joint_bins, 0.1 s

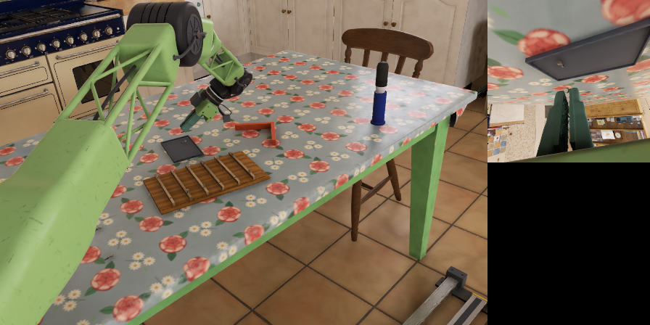R joints 11 69 56 44 82 42, 1066 -23 51, -16 73 -66, -95 -31 -11, 5. Torso joints 609. Base. Camera -150 -360 633, 86 10 -50, 8 -99 -7

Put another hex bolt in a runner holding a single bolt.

128 120 144 121 110 126 0 128 128 128 128
